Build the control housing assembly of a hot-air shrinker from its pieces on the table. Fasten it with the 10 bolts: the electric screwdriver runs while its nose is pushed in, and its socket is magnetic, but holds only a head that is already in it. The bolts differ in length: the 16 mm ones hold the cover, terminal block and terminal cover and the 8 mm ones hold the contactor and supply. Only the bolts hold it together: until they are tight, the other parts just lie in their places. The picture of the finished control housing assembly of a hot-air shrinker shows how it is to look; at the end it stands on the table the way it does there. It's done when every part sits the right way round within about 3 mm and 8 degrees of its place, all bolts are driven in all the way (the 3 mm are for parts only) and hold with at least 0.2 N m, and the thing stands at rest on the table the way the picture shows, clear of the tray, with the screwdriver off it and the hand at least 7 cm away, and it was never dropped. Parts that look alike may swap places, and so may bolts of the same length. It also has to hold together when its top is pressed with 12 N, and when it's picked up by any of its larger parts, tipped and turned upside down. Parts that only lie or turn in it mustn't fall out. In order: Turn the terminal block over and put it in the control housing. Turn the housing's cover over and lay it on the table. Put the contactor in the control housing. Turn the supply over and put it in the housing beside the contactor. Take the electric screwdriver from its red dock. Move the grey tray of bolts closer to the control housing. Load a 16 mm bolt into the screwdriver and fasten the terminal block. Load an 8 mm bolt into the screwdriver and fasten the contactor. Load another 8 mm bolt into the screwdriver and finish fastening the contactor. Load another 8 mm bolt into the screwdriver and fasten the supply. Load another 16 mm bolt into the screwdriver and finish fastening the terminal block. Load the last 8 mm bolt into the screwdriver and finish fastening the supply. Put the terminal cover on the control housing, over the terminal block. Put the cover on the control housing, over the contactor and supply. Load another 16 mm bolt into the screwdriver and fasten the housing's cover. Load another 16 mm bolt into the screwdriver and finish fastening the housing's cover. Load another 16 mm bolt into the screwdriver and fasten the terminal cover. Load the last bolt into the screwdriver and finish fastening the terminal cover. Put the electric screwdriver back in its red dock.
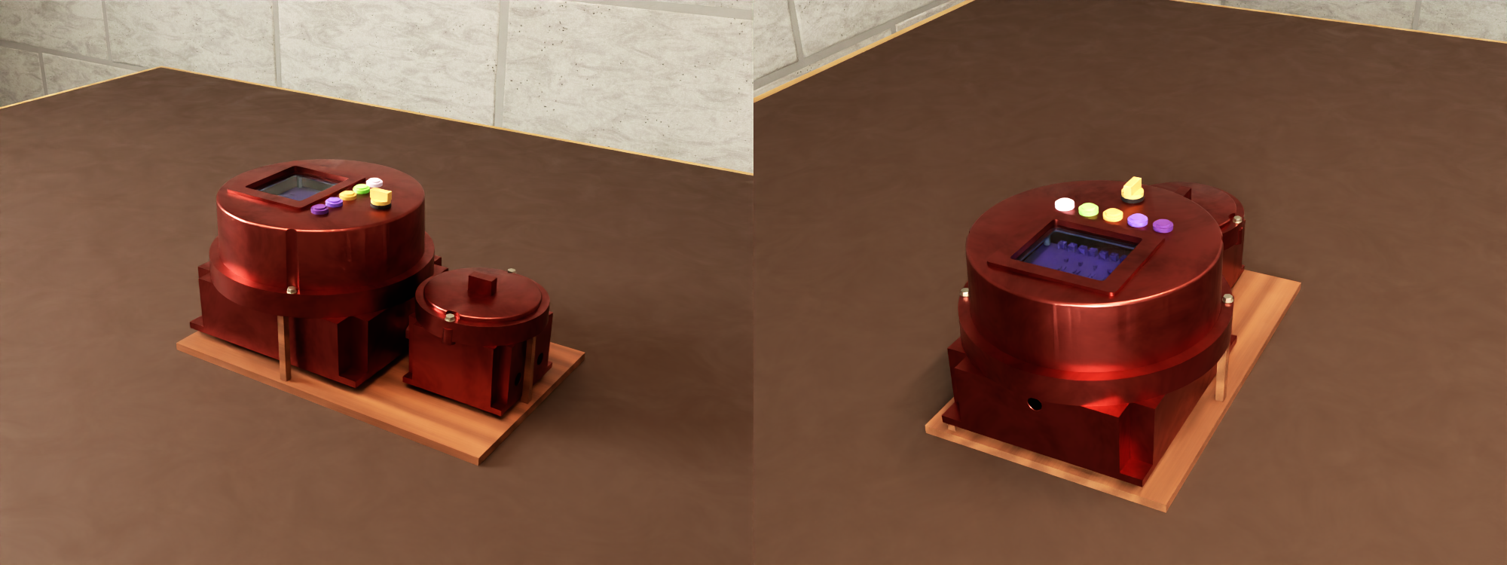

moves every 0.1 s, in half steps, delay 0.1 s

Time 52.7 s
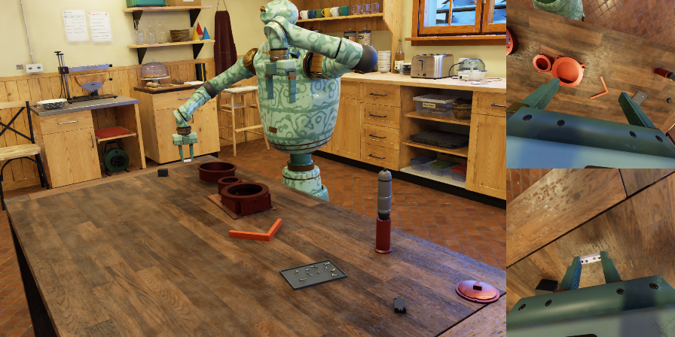C517 R414649776501600500595500530035e442574840 L519561626500600500554500416110e587532627

L456540534497510498500
L437560553498514496500e437524487
Re502506501 L430570568498518499500
L436568570502518501500e435542493
L455548559504516505500
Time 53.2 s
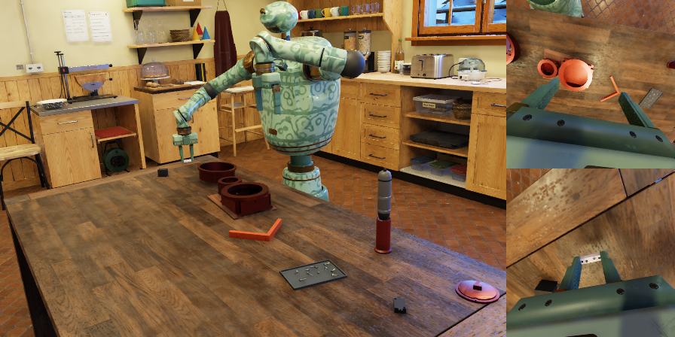C517 R414649776501600500595500530035e442575840 L504575638503600498543497410110e571538625

L478534539
L492510514502504504500
hold
hold
hold
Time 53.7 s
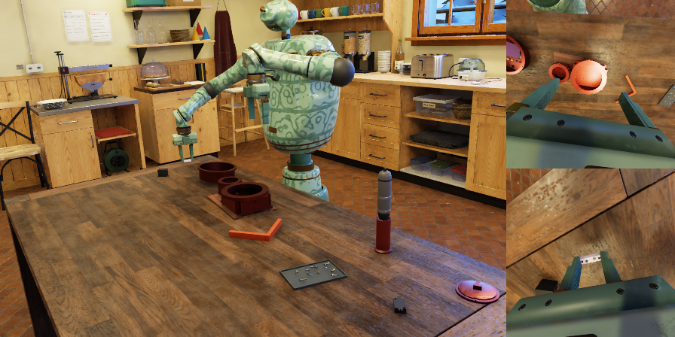C517 R414649776501600500595499530035e442575840 L500581645500600501537500407110e568541625

hold
L500500500
R501498498 L499500502500500500480
R507494490494498498500 L494506508
R517486475485498496500 L487512513500500500467
R528476456473498492500 L483518519
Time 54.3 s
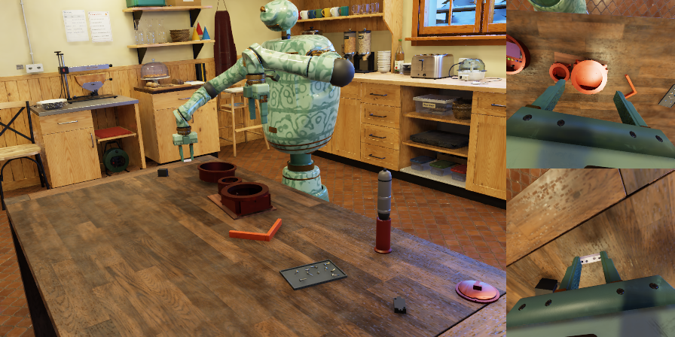C517 R415648775502600497595500531035e442575841 L499582646500600501537500407076e566542625

R541466440461498488500 L477524523500498500470
R550460432455498486500 L472528527
R552458426452498483500 L467534533500500500492
R550456425451498482500 L459544544
R550456425451496482500 L450552555
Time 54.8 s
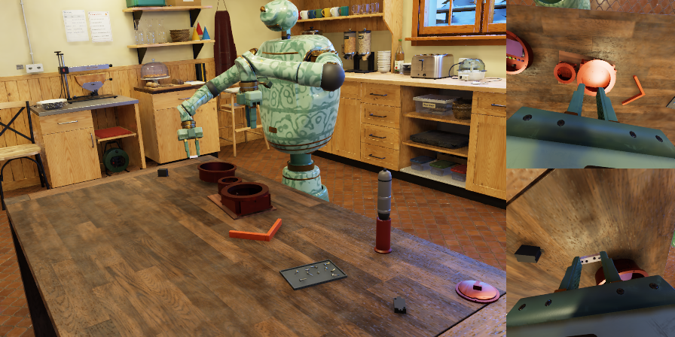C517 R427639757513591461595500533035e445575845 L491590653501600501538500407023e555546626

R553454425451496482500 L446556557
R553454425451498482500 L450550552e439540521
R553450425451498482500 L462538539
R553448427451498482500 L476524525502500501500
R555448429451498482500 L488512516509500504500
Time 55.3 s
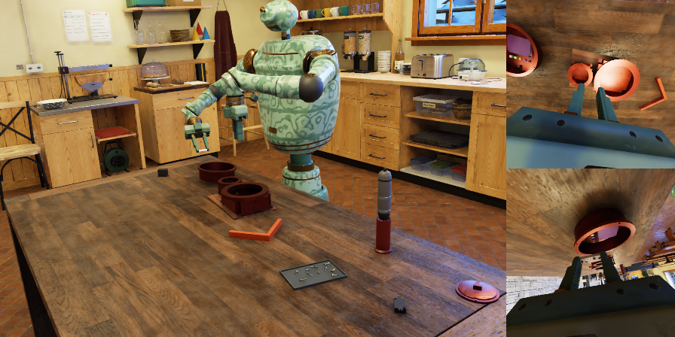C517 R439628740526566430594500535035e449580845 L480602665501600500538500407023e542554630

R554450430451498482500 L492508517518500509500
R552448429451496482500 L492508527532500514500
R548450434453496482500 L489508534541500519500
R545452438456498482500 L488508536547500521500
R539456446459500484500 L486506537550500521500
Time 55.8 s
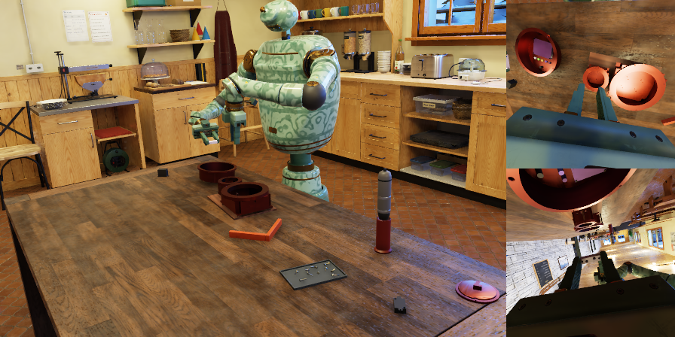C517 R454613719537520409592501538035e460599835 L476605672490596526536528411023e549564631

R528468463471500488500 L486504537550500521500
R518480476482500494500 L486504535551500522500
R509490489492500497500 L486504535551500522500
L486502535550500521500
L486500535550500521500e524560528
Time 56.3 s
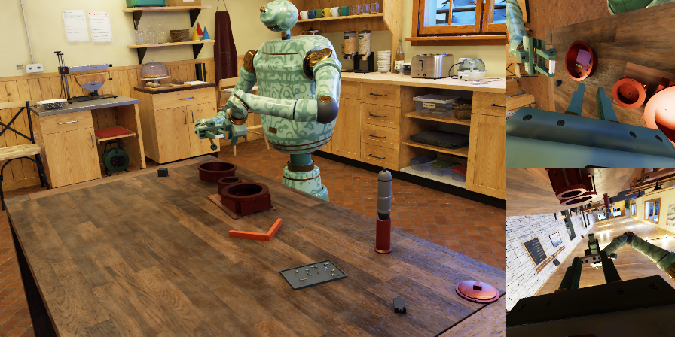C517 R460607712538500407593501538035e466605829 L472607682474570566527571435023e558577634

L486500532550498521500
L487500530550498521500
L488500531550500521500
L488500536550500521500
L484500541545498520500
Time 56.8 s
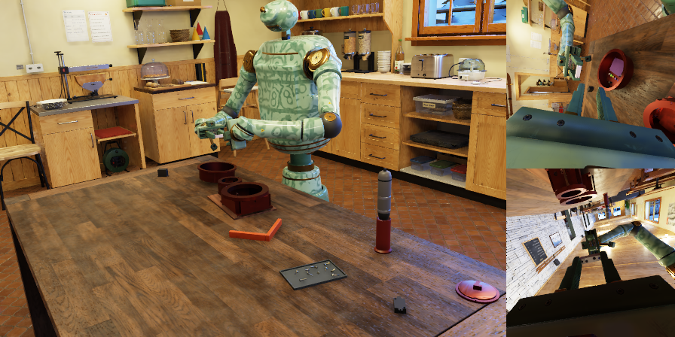C517 R460607712538500408592501538035e466605830 L468607690465527589511596475023e560593645

L482500547535498514500
L481502551523500510500
L481502551511500506500
L482500547504500501500
L485500539
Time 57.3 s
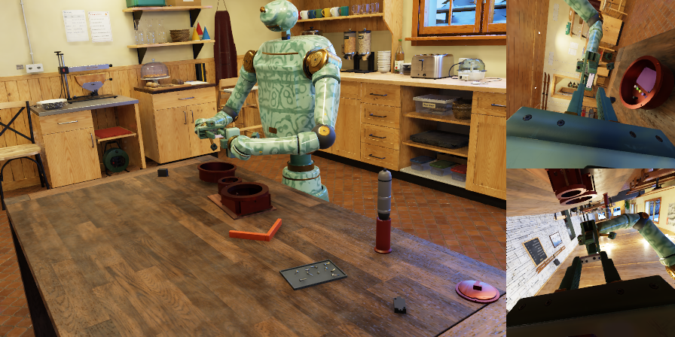C517 R459607712538500408592501538035e466605830 L463607703462502593501600498023e556601655

L489500527500500500500
L495498514
hold
hold
L502500501
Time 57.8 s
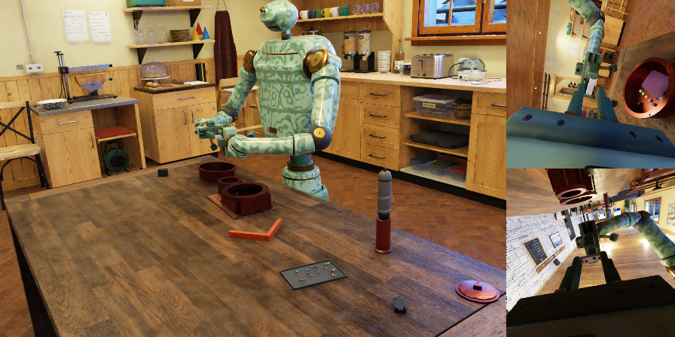C517 R460607712538500408592501538035e466605829 L461607707463502593501600499023e554602656

hold
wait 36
L497500510501502506500
L494500518501504508500
L495500519
L496500515
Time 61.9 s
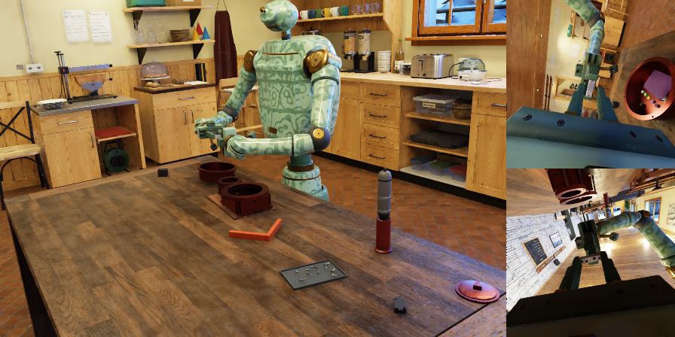C517 R460607712538500408592501538035e466605829 L460607710464500593497600499023e552603658

L497500510
L497498508
hold
hold
L501500498500500500477
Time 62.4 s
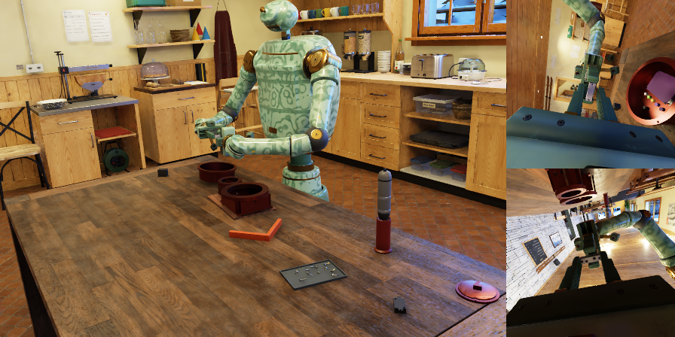C517 R459607712538500408592501538035e466605829 L460607712464500593497600499023e552604659

hold
hold
hold
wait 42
R502500501500498500525
hold
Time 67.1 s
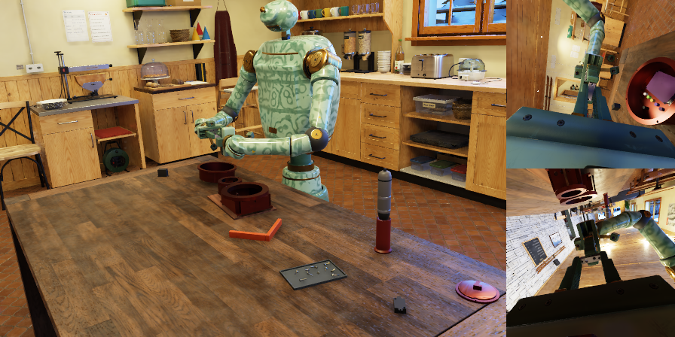C517 R460607712538500408592501538040e466605829 L460607712464500593498600499010e552604659

hold
hold
R498498506 L502500497
R493498515 L508500486
R486498535 L517498468496500499500
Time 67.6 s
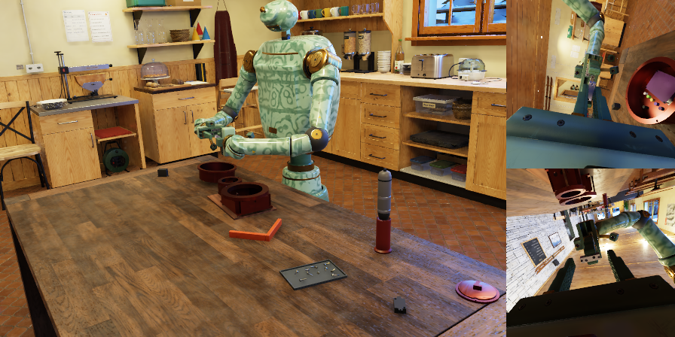C517 R459607713539500408592501539060e466605830 L460607710464500593498600499010e552603658

R479498560 L523496447490500497500
R472498579 L523498440480500493500
R465500592 L518502453465500486500
R463500595498500499500 L513504467453498482500
R462500589e526486542 L510504470450498479500
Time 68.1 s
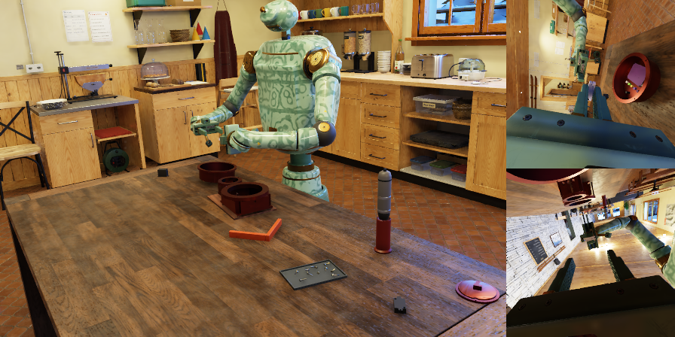C517 R451607734538500408592501538060e468598846 L465608698465526590507596475010e557594646

R468500574e529498525 L512502471449500478500
R479500550 L513502470449500478500
R488498529e514502505 L512502469449500478500
R496498512 L513502467450500479500
L514500465450498479500
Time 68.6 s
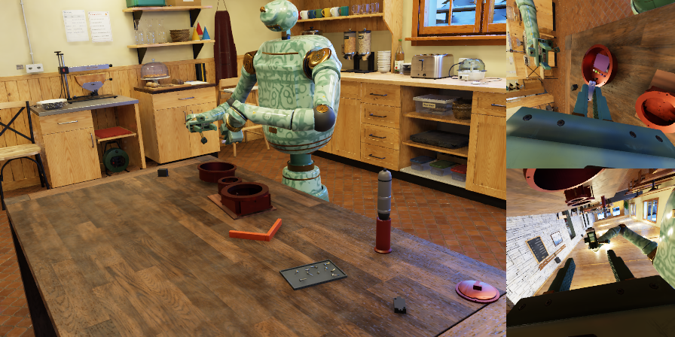C517 R445606746538500408592501538060e473598850 L468609690474570566524571434010e552578636

R500500500 L514498465450498479500
L514496465449500478500
L514496465449500478500
L514496465450500479500
L514494465450498479500
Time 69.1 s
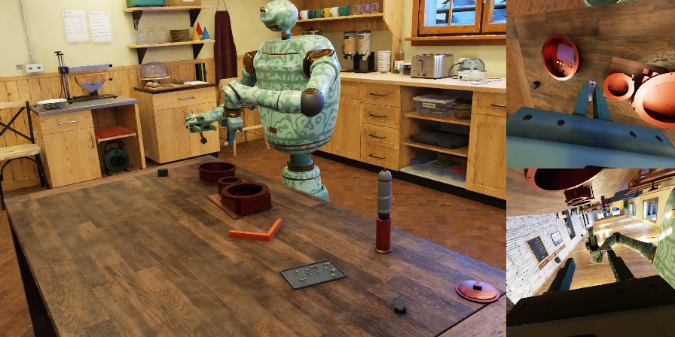C517 R445607746539499408592501539060e473598849 L472608680490596526535528410010e542563633

L513494470456498482500
L509494479468500486500
L507496488482500491500
hold
L503500500498500499500
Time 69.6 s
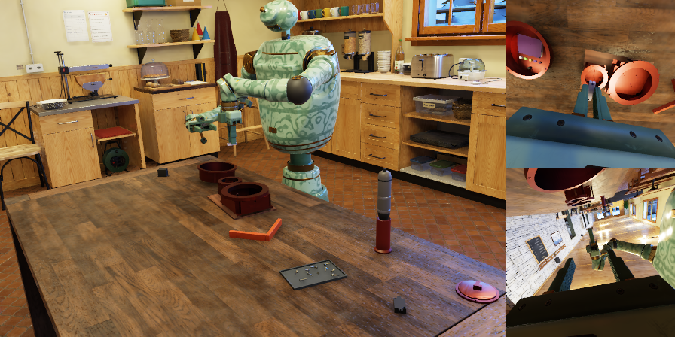C517 R445607746539499408592501539060e473598849 L474607675500600500537500407010e534555634

hold
L499498502
hold
hold
hold
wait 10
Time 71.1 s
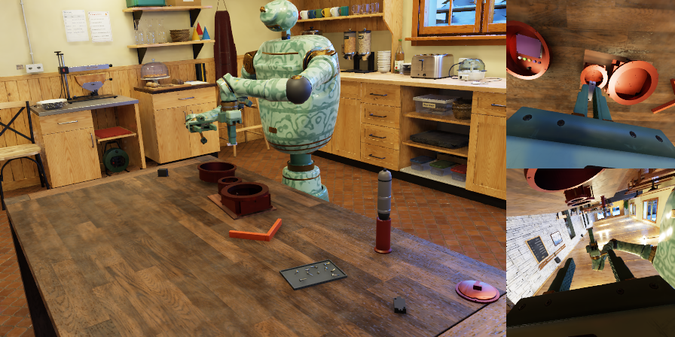C517 R445607746539499408592501539060e473598849 L474607675500600500537500407010e534555634

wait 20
R502498501503500502500 L501504498
R502494501509500504500 L498514496
R502496501521500509500 L493532492500498500500
R500506500536500515500 L489550489e500540510
R499512502548500519500 L485566483500496500500
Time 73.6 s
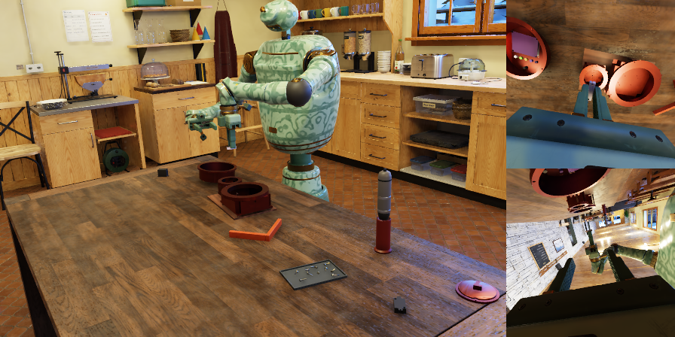C517 R446607746538517409592501539060e469592853 L472614673501600500538500408010e534559635

R498512503550500521500 L483578477500496500500
R498510506550500521500 L484576478500496500500
R498510509551500522500 L491566486
R497510510551500522500 L496548492
R497510510551500522500 L498532496
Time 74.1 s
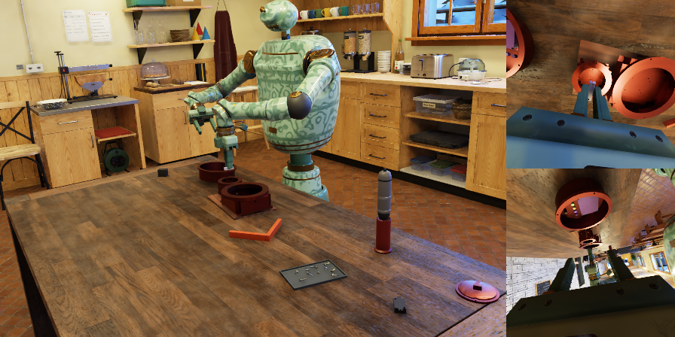C517 R445610748530563428592500539060e454576855 L469632669502600501541500409010e534570639

R497508510550500521500 L500518500
R497508510550500521500 L502514501
R496506512553500520500 L501510498
R496506512553500520500
R496504512551500522500
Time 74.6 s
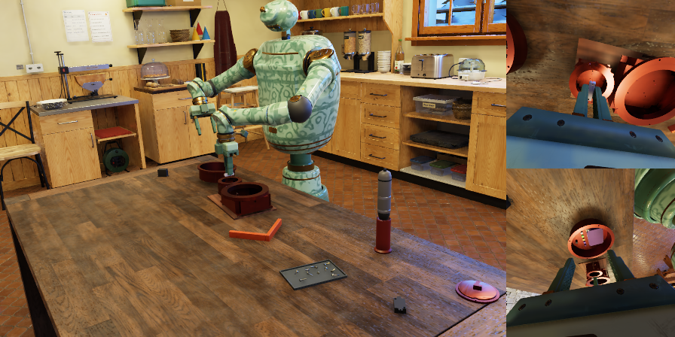C517 R444613751515593466592500539060e441573841 L469636668501600501541500409010e535572639

R497502513550500521500
R497500510544500518500
R498498506531500512500
R501498506520500507500
hold
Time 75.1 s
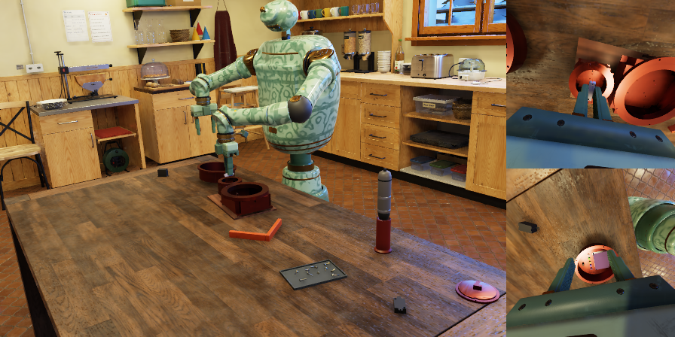C517 R443613753500600499592501539060e432568825 L469636668501600501541500409010e535572639

hold
hold
hold
hold
hold
hold
R500500500
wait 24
L502500501
L502506501499498502500
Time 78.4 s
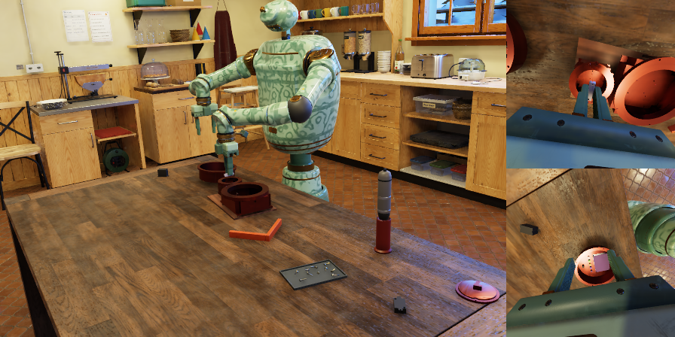C517 R443613753500600500592500539060e432568824 L469636668501600501541500409010e535572639

L503514500
L504526498
L501540498500500503500
L500546500
L502544501499500502500
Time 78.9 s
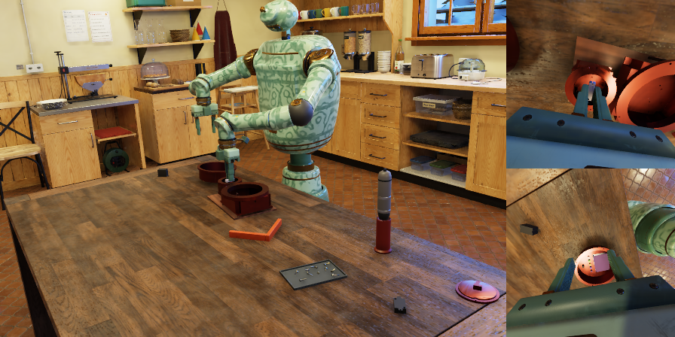C517 R443613753500600500592500539060e432568824 L469644668500600501541501409010e536577641

L502534501
L500524500
L500516500
L501512498
L500508500
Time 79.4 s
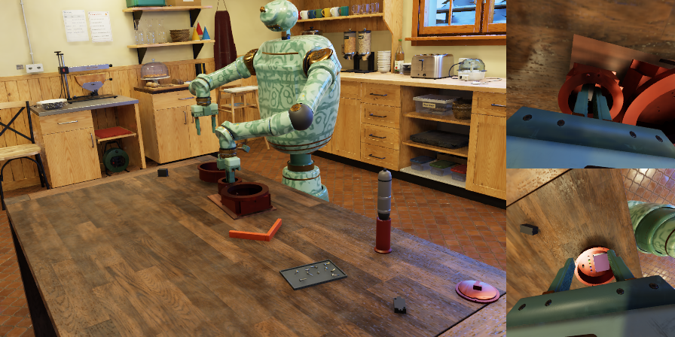C517 R443613753500600500592500539060e432568824 L470651668499600500542500409010e536580643

hold
hold
hold
L503498500
hold
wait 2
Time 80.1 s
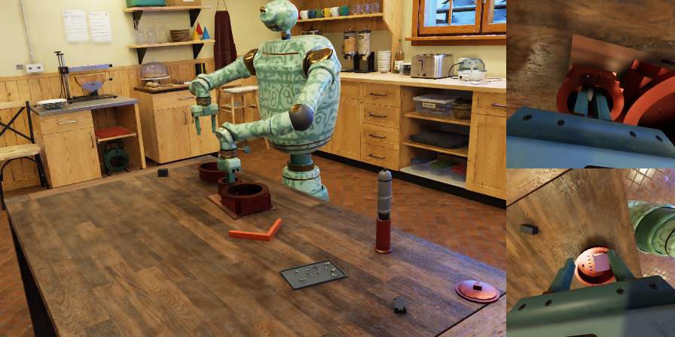C517 R443613753500600500592500539060e432568824 L470651668499600500542500409010e536580643

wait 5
L500502500
L499504502501500498500
L499506502
L500506500
L503506500
hold
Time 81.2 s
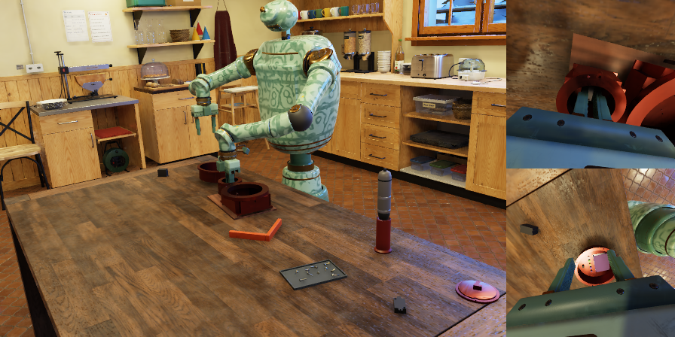C517 R443613753500600500592500539060e432568824 L469653668500600501542500409010e536581644

L500502500
L499502502
L502502501
L500504500
L500504500
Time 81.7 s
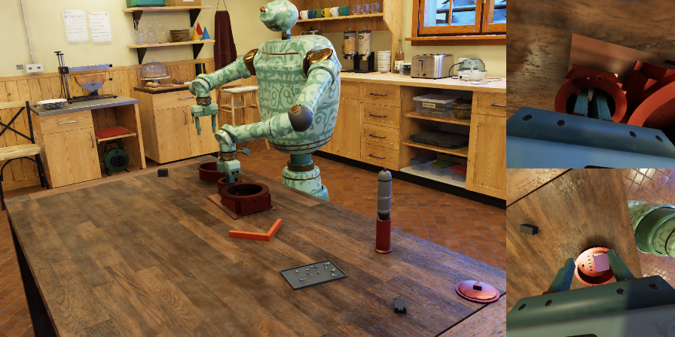C517 R443613753500600500592500539060e432568824 L470653668500600501542500409010e536581644

L500504500
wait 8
L498504499
L498502499
hold
L500502497
L501502498
L503502500
hold
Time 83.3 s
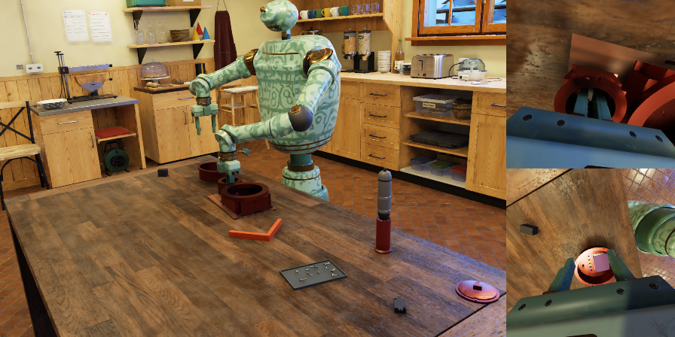C517 R443613753500600500592500539060e432568824 L470653668500600501542501409010e536581644

L503502502
hold
L500502503
hold
L499502502
L497502500
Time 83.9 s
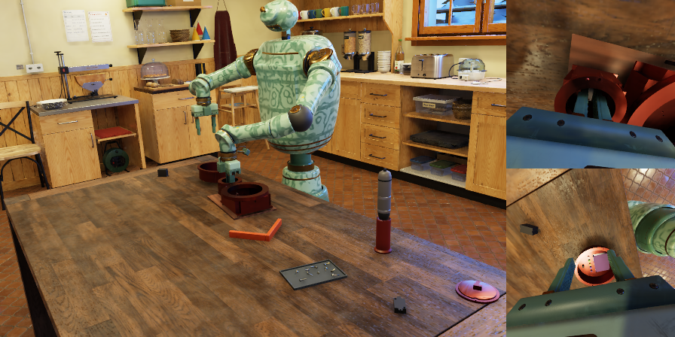C517 R443613753500600500592500539060e432568824 L470653668500600500542500409010e536581644

hold
L500504500
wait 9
L497504500
L497504498
L498504496
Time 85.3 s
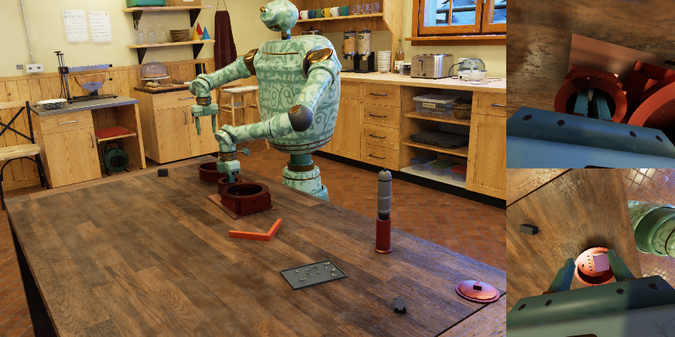C517 R443613753500600500592500539060e432568824 L470654668501600501542500409010e535581644

L500502497
L502502497
L503502500
L503502502
L502502504
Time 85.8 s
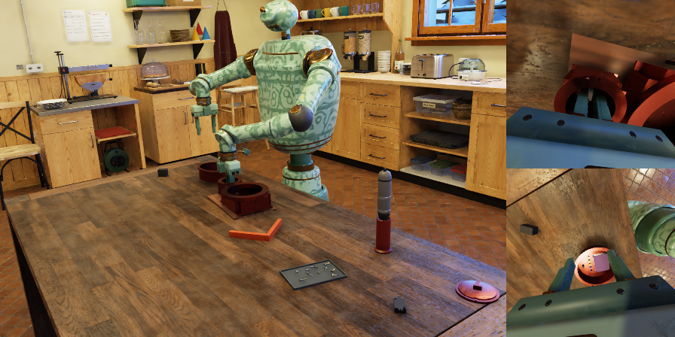C517 R443613753500600500592500539060e432568824 L470653668500600501542500409010e536581644

L499502504
hold
L496502502
hold
L496502499
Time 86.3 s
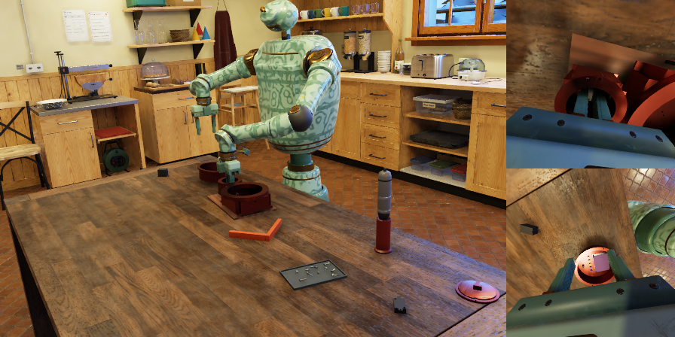C517 R443613753500600500592500539060e432568824 L470654668501600500542500409010e535581644

hold
L498502499
L500504500
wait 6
L499504502500500500514
L499504502500500500506
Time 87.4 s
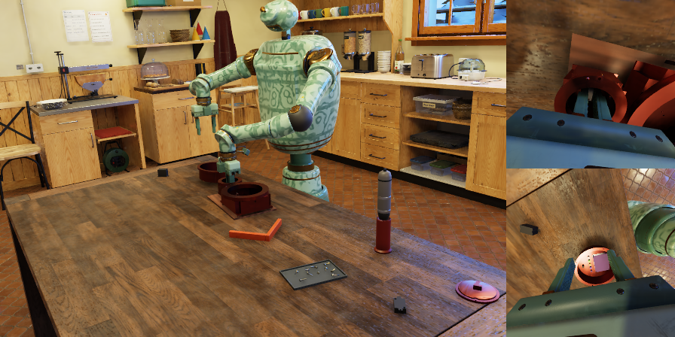C517 R443613753500600500592500539060e432568824 L470654668501600501542500409010e535581644

hold
hold
hold
L500492500
L500486500
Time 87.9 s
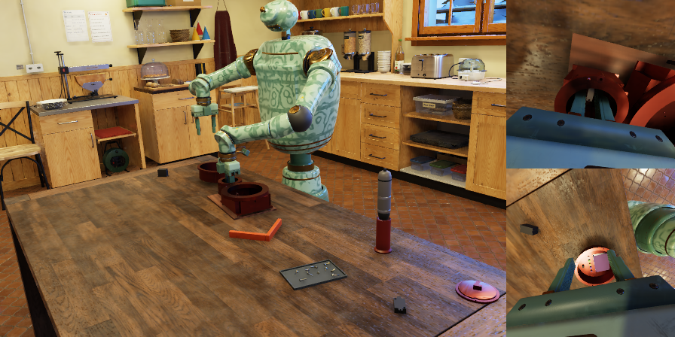C517 R443613753500600500592500539060e432568824 L469654668501600501542500409016e535581644

L501474498
L503464500
L502452501
L502444501
L503450500
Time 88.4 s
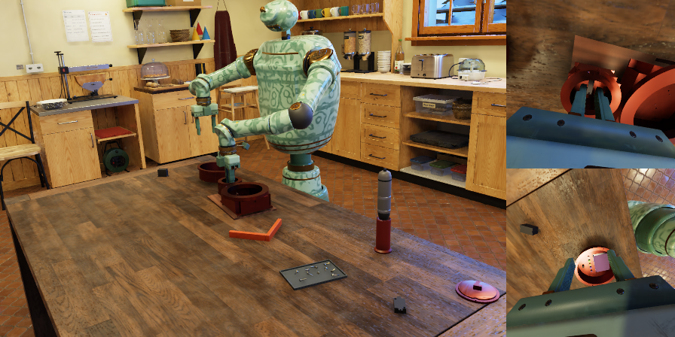C517 R443613753500600500592500539060e432568824 L470645668500600501542500409016e536576641

L501464498
L501480498
hold
hold
hold
